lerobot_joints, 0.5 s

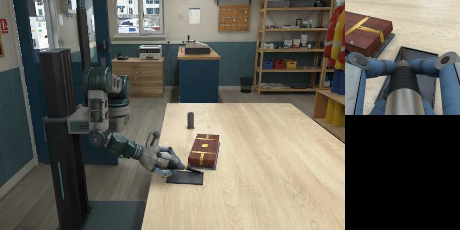R joints 53 41 65 115 -62 13 38, 433 -388 807, 88 16 -45, -18 -76 -62, 23, tips 0 -26 155, 28 0 156, 0 16 156, -15 0 156. Torso joints 578. Base. Camera 431 -1495 1374, -1 95 -30, 100 1 -1
{"j1.pos": 53.5, "j2.pos": 40.8, "j3.pos": 64.6, "j4.pos": 114.6, "j5.pos": -62.5, "j6.pos": 13.4, "j7.pos": 38.3, "grip.pos": 14, "thumb_x.pos": 0.0, "thumb_y.pos": -25.8, "thumb_z.pos": 155.1, "index_x.pos": 27.9, "index_y.pos": 0.0, "index_z.pos": 155.7, "middle_x.pos": 0.0, "middle_y.pos": 16.2, "middle_z.pos": 156.1, "ring_x.pos": -14.6, "ring_y.pos": 0.0, "ring_z.pos": 156.1, "t1.pos": 578.3, "forward.pos": 0.0, "left.pos": 0.0, "turn_left.pos": 0.0}

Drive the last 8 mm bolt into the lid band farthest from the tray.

{"j1.pos": 52.6, "j2.pos": 41.7, "j3.pos": 65.0, "j4.pos": 114.4, "j5.pos": -62.9, "j6.pos": 12.6, "j7.pos": 17.1, "grip.pos": 5, "thumb_x.pos": -1.0, "thumb_y.pos": 0.2, "thumb_z.pos": 141.1, "index_x.pos": -14.1, "index_y.pos": -7.0, "index_z.pos": 127.6, "middle_x.pos": -3.0, "middle_y.pos": -15.8, "middle_z.pos": 133.1, "ring_x.pos": 20.4, "ring_y.pos": -10.0, "ring_z.pos": 130.1, "t1.pos": 578.3, "forward.pos": 0.0, "left.pos": 0.0, "turn_left.pos": 0.0}
